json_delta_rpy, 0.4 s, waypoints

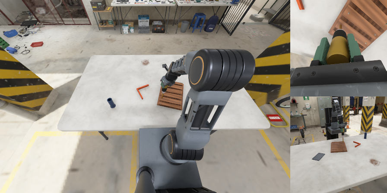R 483 -2 216, 23 12 -97, 47 -88 0, 37. Base. Camera 10 164 774, 55 -2 -83, -3 -100 0

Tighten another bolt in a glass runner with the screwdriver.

{"arm": {"position": {"x": 0.0, "y": 0.1, "z": -4.3}, "rotation": {"roll": 0.0, "pitch": 0.1, "yaw": 0.0}, "grip": 0.30}, "base": {"forward": -0.3, "left": 0.0, "turn_left": 0.0}}
